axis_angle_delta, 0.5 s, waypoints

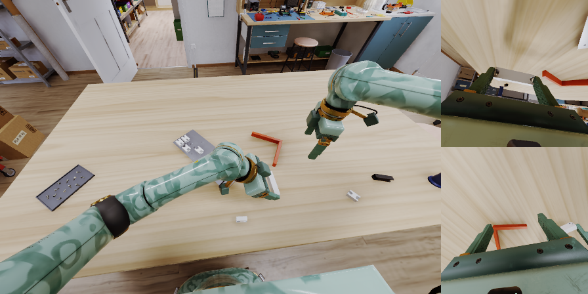R 473 -340 131, 0 0 -100, -94 34 0, 95. L 382 -192 61, 0 -70 -71, 100 0 0, 81. Base. Camera 179 -9 520, 62 -8 -78, -12 -99 0

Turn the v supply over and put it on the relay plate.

right position: 0.0 0.0 0.0
left position: 3.0 3.7 -0.5; rotation: 0.53 -0.14 -0.84 30.2; gripper: 7.0
base: 0.0 0.0 0.0
